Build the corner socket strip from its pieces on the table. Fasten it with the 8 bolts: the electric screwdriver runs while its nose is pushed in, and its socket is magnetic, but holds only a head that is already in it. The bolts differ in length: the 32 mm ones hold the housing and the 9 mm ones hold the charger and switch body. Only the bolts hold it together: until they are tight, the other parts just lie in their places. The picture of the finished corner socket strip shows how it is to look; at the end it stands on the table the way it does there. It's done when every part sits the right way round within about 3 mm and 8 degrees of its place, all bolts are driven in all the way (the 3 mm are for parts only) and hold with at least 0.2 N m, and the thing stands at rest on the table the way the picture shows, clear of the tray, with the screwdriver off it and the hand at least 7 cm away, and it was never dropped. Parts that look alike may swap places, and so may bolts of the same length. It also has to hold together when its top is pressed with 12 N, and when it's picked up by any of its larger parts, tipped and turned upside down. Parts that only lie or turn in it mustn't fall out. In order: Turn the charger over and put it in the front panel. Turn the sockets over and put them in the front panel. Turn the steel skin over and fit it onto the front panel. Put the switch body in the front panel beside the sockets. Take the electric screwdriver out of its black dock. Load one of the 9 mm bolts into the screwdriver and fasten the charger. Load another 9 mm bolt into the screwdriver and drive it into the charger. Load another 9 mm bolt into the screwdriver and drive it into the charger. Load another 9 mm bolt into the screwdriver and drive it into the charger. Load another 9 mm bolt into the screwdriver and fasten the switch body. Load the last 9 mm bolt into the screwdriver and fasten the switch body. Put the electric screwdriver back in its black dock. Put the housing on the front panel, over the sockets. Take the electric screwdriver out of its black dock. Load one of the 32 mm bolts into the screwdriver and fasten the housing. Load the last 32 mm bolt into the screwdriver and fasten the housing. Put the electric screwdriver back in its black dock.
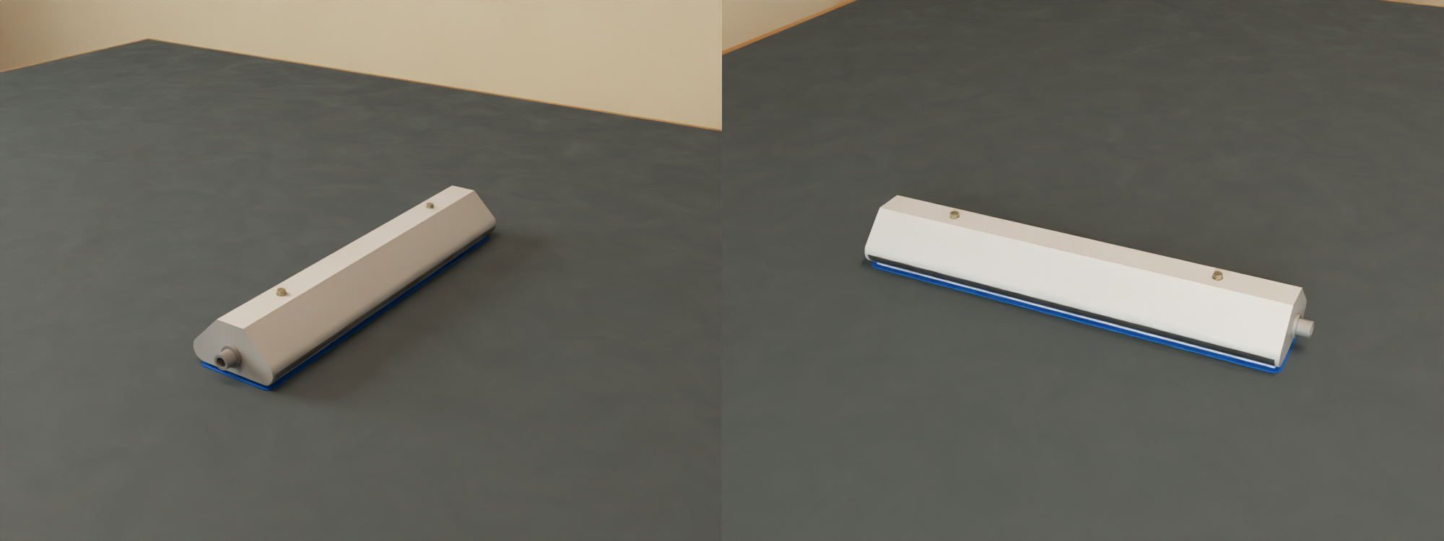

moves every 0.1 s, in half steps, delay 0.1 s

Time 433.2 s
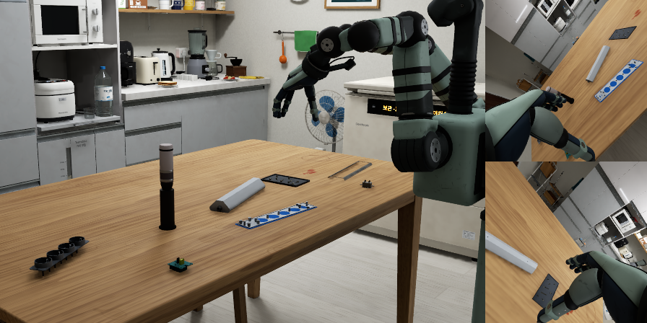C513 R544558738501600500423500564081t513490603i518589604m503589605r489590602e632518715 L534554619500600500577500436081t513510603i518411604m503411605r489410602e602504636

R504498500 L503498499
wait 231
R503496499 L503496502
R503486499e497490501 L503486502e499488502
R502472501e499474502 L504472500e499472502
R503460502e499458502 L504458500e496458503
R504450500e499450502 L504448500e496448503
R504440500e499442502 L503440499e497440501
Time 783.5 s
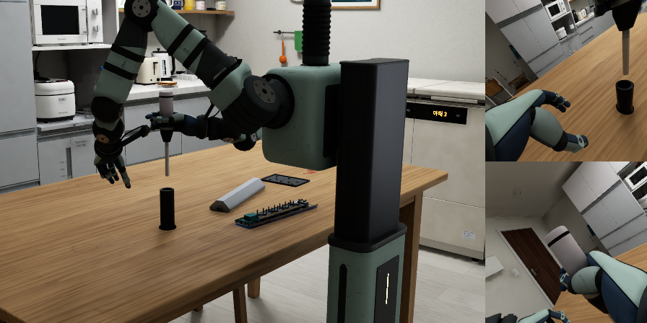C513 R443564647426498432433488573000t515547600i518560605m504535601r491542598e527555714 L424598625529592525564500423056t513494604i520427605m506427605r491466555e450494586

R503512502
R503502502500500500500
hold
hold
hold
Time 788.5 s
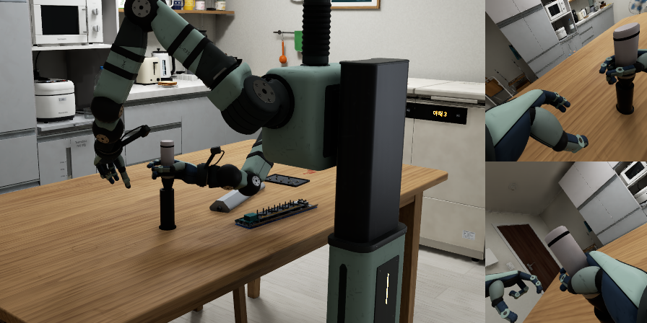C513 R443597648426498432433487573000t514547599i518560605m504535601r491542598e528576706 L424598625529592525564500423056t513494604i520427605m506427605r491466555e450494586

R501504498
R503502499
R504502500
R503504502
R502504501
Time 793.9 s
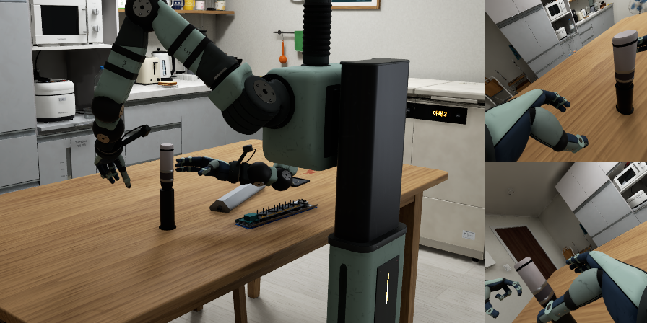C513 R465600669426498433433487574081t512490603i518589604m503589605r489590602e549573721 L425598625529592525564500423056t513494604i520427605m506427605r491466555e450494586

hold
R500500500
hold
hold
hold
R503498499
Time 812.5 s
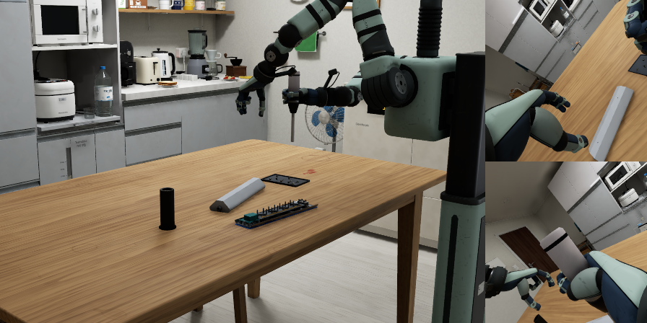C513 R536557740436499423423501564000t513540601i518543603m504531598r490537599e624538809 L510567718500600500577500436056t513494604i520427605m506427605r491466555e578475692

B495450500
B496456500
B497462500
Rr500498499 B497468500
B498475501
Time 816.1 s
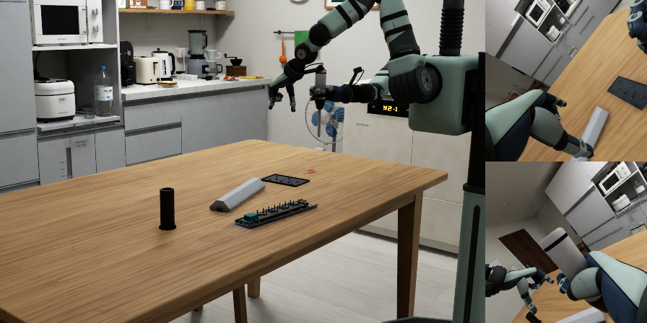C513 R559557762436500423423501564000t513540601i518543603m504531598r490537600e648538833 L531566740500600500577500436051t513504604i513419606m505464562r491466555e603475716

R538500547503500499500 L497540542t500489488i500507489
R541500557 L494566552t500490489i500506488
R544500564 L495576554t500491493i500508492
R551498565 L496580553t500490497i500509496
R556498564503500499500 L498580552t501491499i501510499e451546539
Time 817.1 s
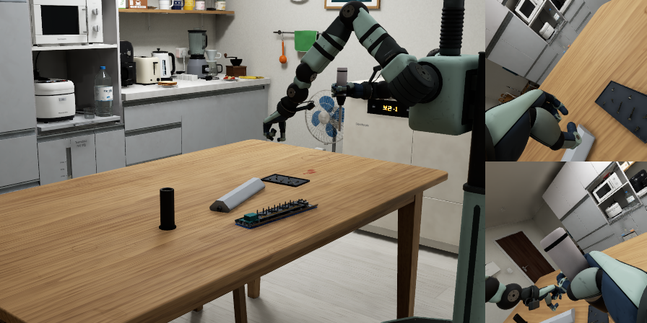C513 R582558795436502424424500564000t513540601i518543603m504531598r490537600e686535845 L528602766500600499577499436008t514476591i515447592m505464562r491466555e586495736

R538496547 L495568541502500501500t500501499i501505498
R527498534503500499500 L496554532t501493495i503514493m500500498r500500498
R520498525 L497538521t502484490i504519487m500500497
R511498513 L499520511t503481489i504517488r500500497
L501506503t499503503i498491505m500500502r500500501
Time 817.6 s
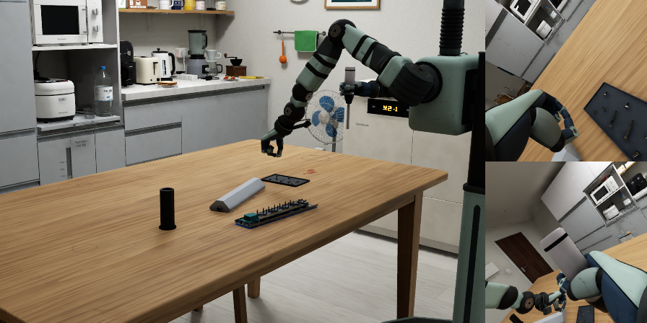C513 R591558806435502424424499565000t513540601i518543603m504531598r490537600e703536844 L527617776500600500577500436000t515468587i517459587m505464560r491466554e579509741

L502500497t499503504m500500502r500500502
R500498496
Lm500500501
Rr501497498
hold
hold
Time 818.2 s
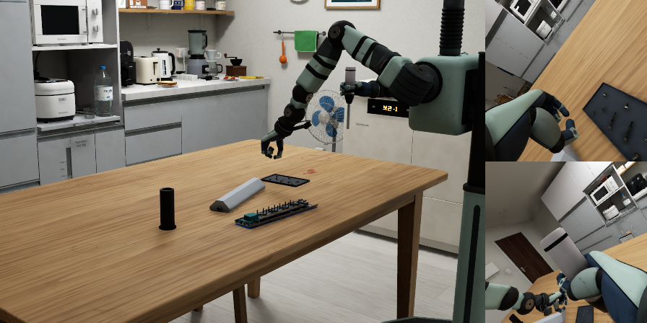C513 R591558807436502424424499564000t513540601i518543603m504531598r490537600e703536844 L527617776500600500577500436001t514471591i515450592m505464562r491466555e578510742

Rr500498499
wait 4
Rr501499500
hold
hold
Rr500497498
hold
hold
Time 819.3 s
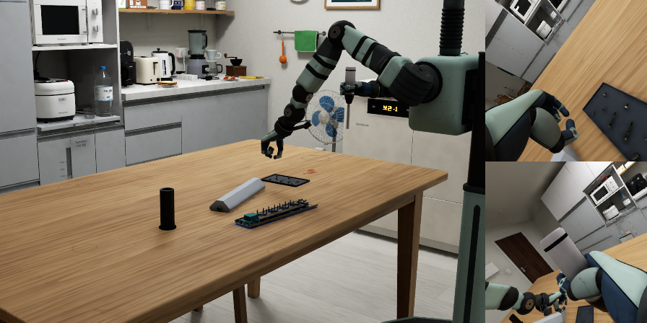C513 R591558807436502424424499564000t513540601i518543603m504531598r491537599e703536844 L527617776500600500577500436001t514471591i515450592m505464562r491466555e578510742

Rm500496497r500499500
hold
hold
hold
Rr501498499
hold
hold
hold
hold
hold
hold
hold
hold
hold
Rt508524486
hold
hold
hold
Ri498477485
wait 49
Rr500499499
hold
hold
R495500488505496498500r500499500 L502500497501502498500
R490504481508490498500 L505500496501504498500
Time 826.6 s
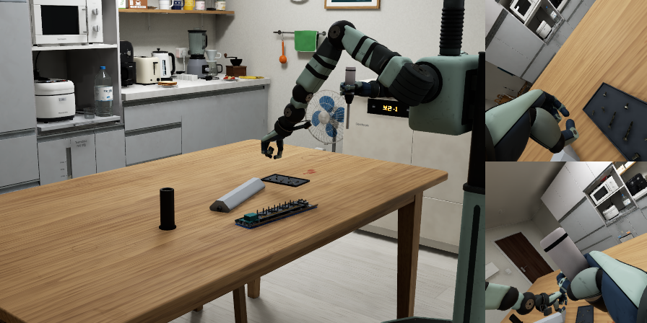C513 R591558807436502424424499564000t513540601i518543603m504530598r490538599e703536844 L527617776500600500577500436001t514471591i515450592m505464562r491466555e578510742

R485512469514482496500e470496504 L505502496501504498500
R484520459517476494500 L506504497504504497500
R487528454523472492500 L506506497504504497500
R492530452525470493500 L508506498502506497500
R499534453525470496500 L510506499502506497500
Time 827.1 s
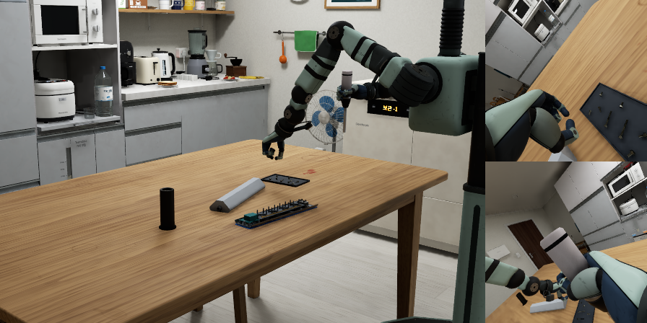C513 R588563798450514415413495550000t513540601i518543603m504530598r490538600e696534845 L528618776502600502575500433001t514471591i515450592m505464562r491466555e577510741

R502534455524470498500 L511506497502506497500
R504536456523470499500 L514508496503506495500
R506536457524470502500 L514510496503508495500
R509538459524470502500 L512512495504508493500
R512538463525470505500 L512510495504510493500
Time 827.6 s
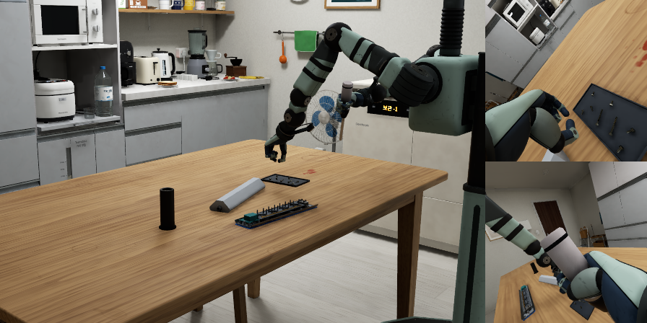C513 R589574787475534409403488522000t513540601i518543603m504530598r490538600e685532845 L531621776506600503570498429001t514471591i515450592m505464562r491466555e575511740

R516540468524470507500 L515510497503510495500
R521540471523470508500 L518510496503508495500
R525542473522470510500 L518512496504508493500
R524542474521470512500 L516512495504510493500
R524546477521470512500 L515512494504510493500
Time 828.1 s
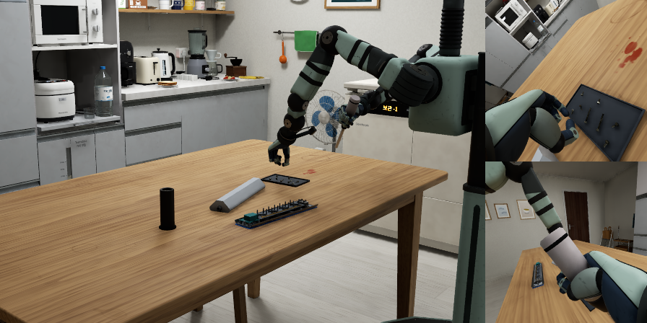C513 R594586779496551414403479492000t513540601i518543603m504530598r490538600e676531844 L535624775512599505564496423001t514471591i515450592m505464562r491466555e571514738

R526548482520470513500 L515512494501510494500
R529548489519470515500 L516512495501510494500
R529548493518470517500 L515510497504508493500
R527548497515470518500 L514510499504508493500
R523548499515470518500 L514510499501508494500
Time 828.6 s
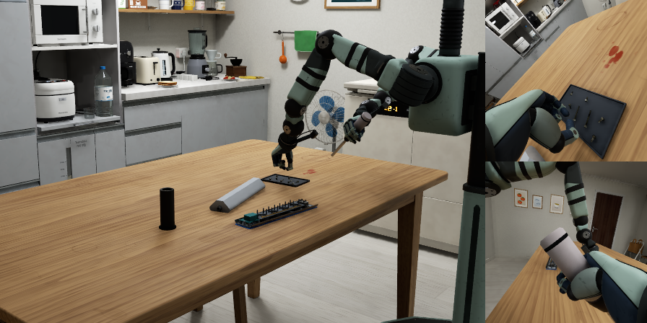C513 R601600775511565425412470462000t513540601i518543603m504530598r490538600e668533842 L539628775519598506557494418001t514471591i515450592m505464562r491466555e568517736

R523546504514470519500 L514510499501508494500
R522546506512470520500 L514508499503508495500
R520546509511470522500 L513508498502506497500
R520548513511470522500 L510508499500506496500
R518550517508470523500 L508506498500506496500
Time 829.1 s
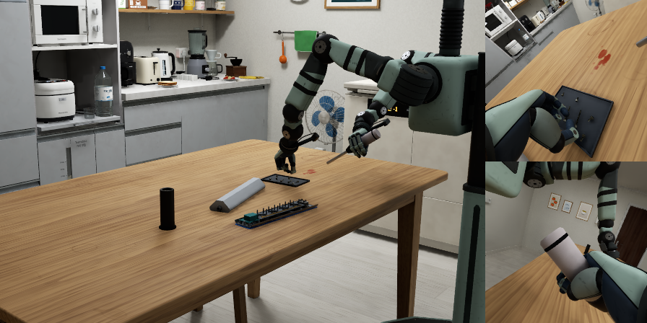C513 R607613777517575436433461437000t513540601i518543603m504530598r490538600e660537840 L543630775524597506551493414001t514471591i515450592m505464562r491466555e566520735

R517554519505470524500 L508506498502504497500
R516552520503472520500r500498499 L508506498502504497500
R514548519502476517500 L508504498
R509544512 L506504497499504497500
R504538505503496504500 L505502498
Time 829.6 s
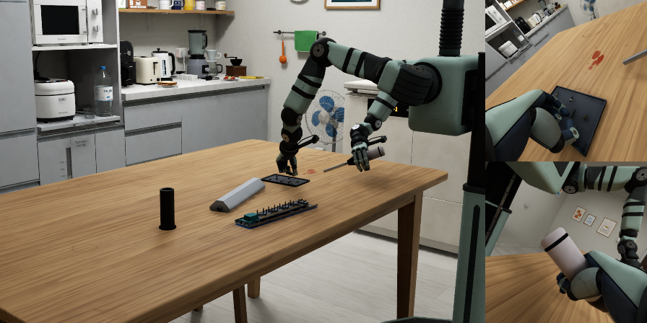C513 R611628783517580443460453422000t513540601i518543603m504530598r490538599e654547837 L544632775527596506547492412001t514471591i515450592m505464562r491466555e565523735

R501520498 L504500497
hold
hold
hold
hold
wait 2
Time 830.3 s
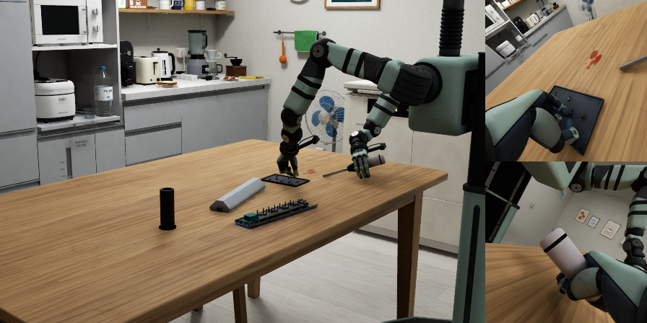C513 R612633783517581444462453420000t513540601i518543603m504530598r490538599e652551835 L545633774528596505546491411001t514471591i515450592m505464562r491466555e564523735

hold
hold
hold
R500498500
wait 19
L506502501
L510508506
L514512508
L515516506
L511518504
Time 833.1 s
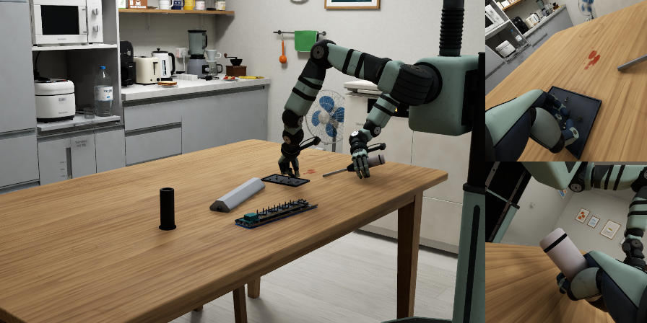C513 R611633784517581444462453420000t513540601i518543603m504530598r490538599e652551835 L547635776529596505546491411001t514471591i515450592m505464562r491466555e565524736

L508518502
L504514500
L504510497
L501504498
L501502498
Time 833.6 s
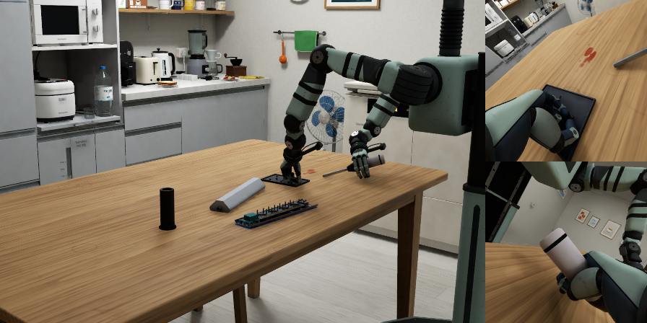C513 R611633784517581444462453420000t513540601i518543603m504530598r490538599e652551835 L548639777529596505545491411001t514471591i515450592m505464562r491466555e565528737

L501502498
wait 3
Li500499501
Lt500498500i500500501
L501502498t500494500i500504501
hold
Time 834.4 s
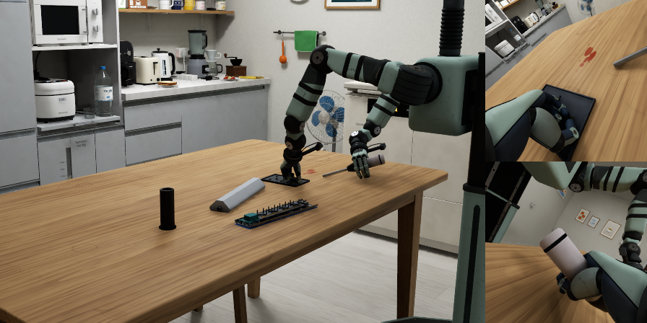C513 R611633783517581444462453420000t513540601i518543603m504530598r490538599e652551835 L548639777528596505546492411000t514470591i515451591m505464562r491466555e565528737

Rr501498499 L501498498i500504500
L501504498t500501499i500501500
Lt501499498i501502498m500500499r500500499
Lt501496497i501503498m500500497r500500497
hold
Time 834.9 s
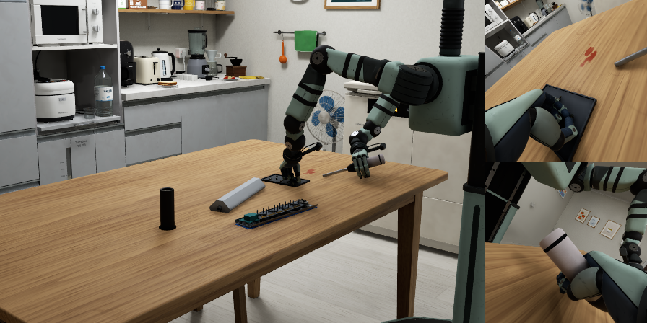C513 R611633784517581444462453420000t513540601i518543603m504530598r490538599e652551835 L548639777528596506546492411000t515467590i516455591m505464562r491466555e565529737

L504498497m500500497
L504492497t500496499m500500497r500500498
L503486499r500500498
R501496498500500500500 L501480498m500500497r500500498
L501478498i500504498r500500498
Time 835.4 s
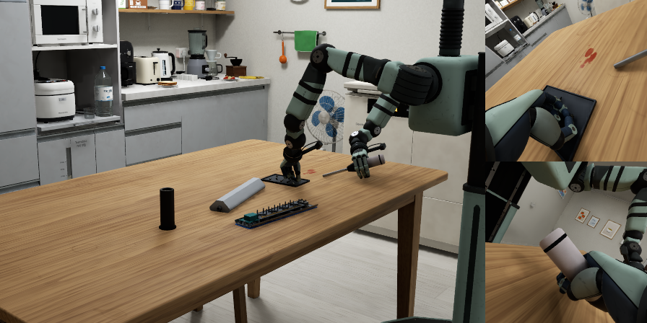C513 R611633784517581444462453420000t513540601i518543603m504530598r490538599e652551835 L548638777528596505546491411000t515466590i516455591m505464557r491466551e565527737

L501480498m500500497r500499498
L501482498r500499498
L501488498m500499498
L501494498r500499499
Lr500499499
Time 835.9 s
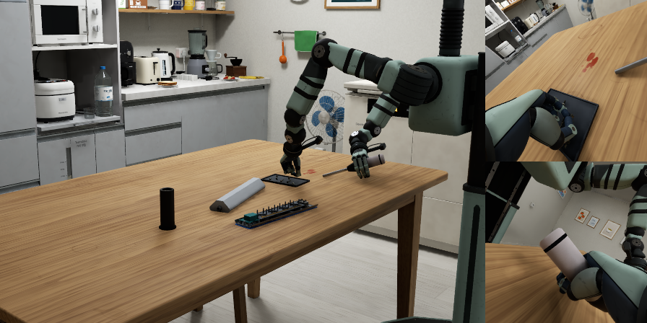C513 R611633783517581444462453421000t513540601i518543603m504530598r490538599e653551835 L548634777528596505546491411000t515466590i516455591m506463554r491465548e566523737

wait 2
L503498499
L508500507503506499500
L515500515504514497500
L521500523505520496500
L527502529506526494500
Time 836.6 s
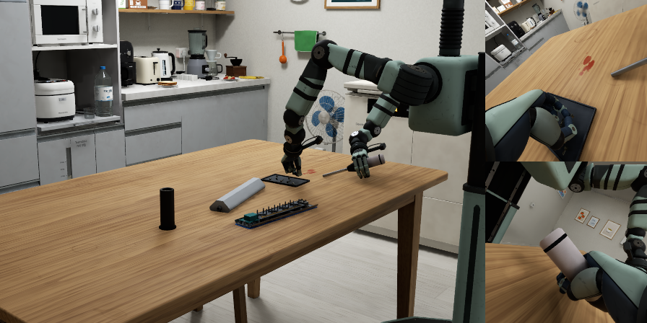C513 R611633783517581444462453421000t513540601i518543603m504530598r490538599e653551835 L550634779530595505540492408000t515466590i516455591m506463553r491464548e566524737

L533502535507530492500
L536502538508534491500
L537502541508534491500
L537504541508534491500
L539504540506534490500
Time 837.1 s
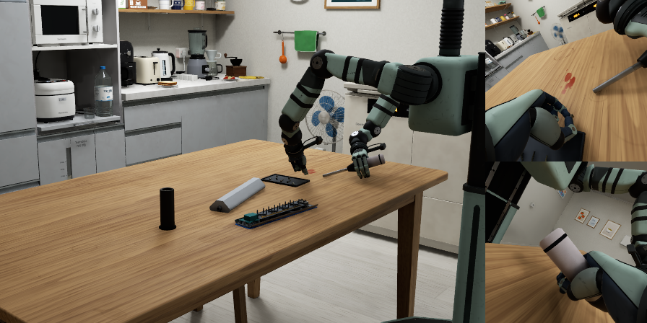C513 R611633783517581444462453421000t513540601i518543603m504530598r490538599e653551835 L559635790538592501511496401000t515466590i516455591m506463553r491464548e565532739

L538506538505532491500
L536508534505530491500
L533510528502526492500
L528514516501518494500
L526516507502510497500
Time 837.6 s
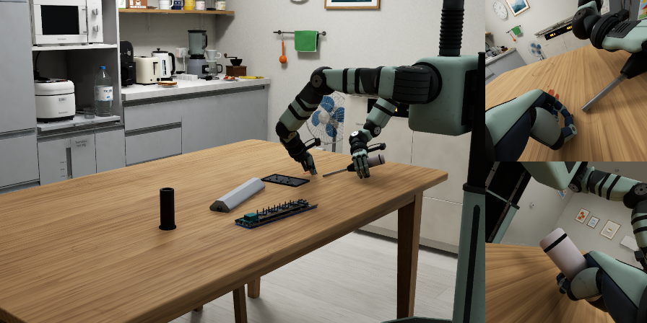C513 R611633783517581444462453421000t513540601i518543603m504530598r490538599e653551835 L568637799544589492484500401000t515466590i516455591m506463553r491464548e566545740

L518510501
hold
L501496498
hold
hold
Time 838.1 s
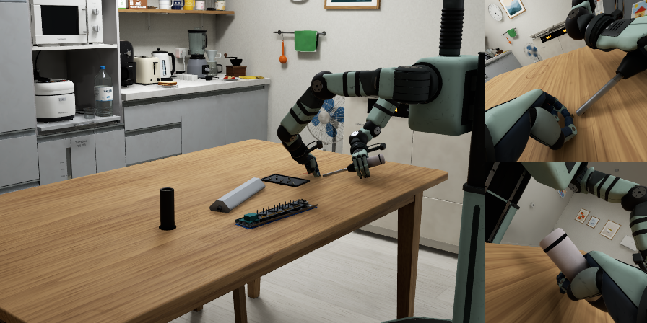C513 R611633783516581444462453421000t513540601i518543603m504530598r490538599e653551835 L570639800545589492481500402000t515466590i516455591m506463553r491464548e567549741

L502502497
L502504497
L499502497
L499500497
hold
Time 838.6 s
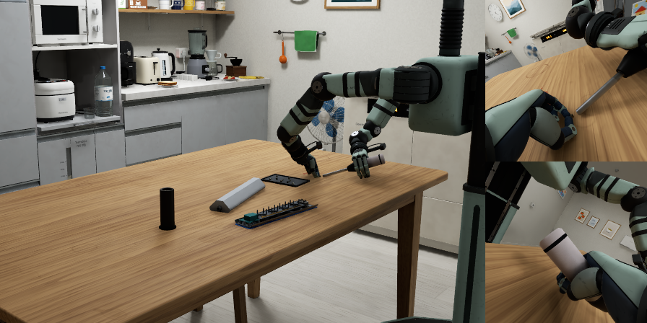C513 R611633783517581444462453421000t513540601i518543603m504530598r490538599e653551835 L570640800545589492481500402000t515466590i516455591m506463553r491464548e567550741

Rr500499500 L504500497
hold
hold
hold
Rr500498499
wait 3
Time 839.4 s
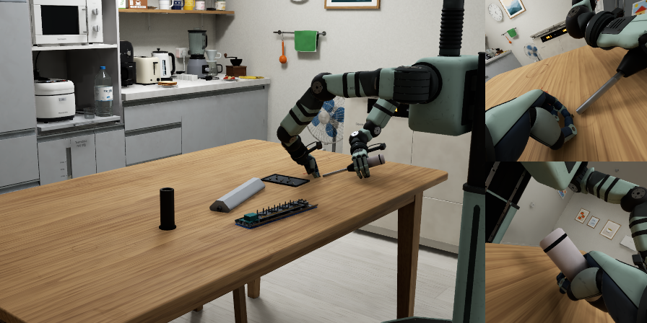C513 R611633783517581444462453421000t513540601i518543603m504530598r490538599e652551835 L570640800545589492481500402000t515466590i516455591m506463553r491464548e567550741

hold
Rr501499500
hold
hold
Rr500497498 Lt500497499
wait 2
R497498501r500499500
R493498501r500500501 L501502498
